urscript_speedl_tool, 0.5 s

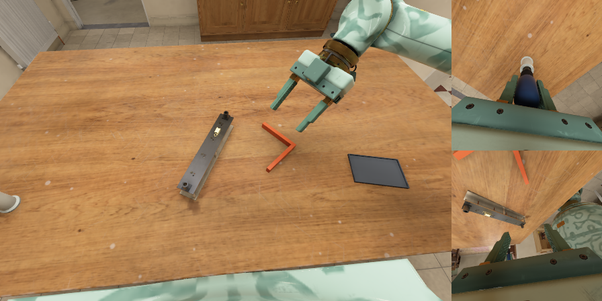R 140 312 294, -54 75 -38, 58 0 -82, 70. L -586 347 155, 0 100 1, 58 0 -82, 37. Base. Camera 513, 0 84 54, 100 0 0

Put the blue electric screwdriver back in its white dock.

speedl(in_tool([0.000, 0.000, 0.000, 0.00, 0.00, 0.00]), a=5) # right
rq_move(93) # right
speedl(in_tool([-0.001, 0.000, 0.031, 0.00, 0.00, 0.00]), a=5) # left
rq_move(193) # left
set_base([0.000, 0.000, 0.000])
